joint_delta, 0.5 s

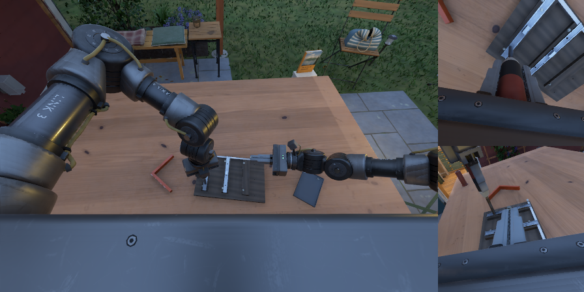R joints 51 54 -107 105 11 24 -135, 401 -135 160, 16 96 -21, 99 -16 0, 2. L joints 89 1 -120 119 -64 -16 45, 347 60 145, 1 1 -100, 34 -94 0, 31. Torso joints 835. Base. Head 0 60. Camera 116 0 754, 50 0 -87, 0 -100 0

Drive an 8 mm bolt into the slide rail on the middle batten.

R500500500499500500501498 L495502498496503496495479 E501500
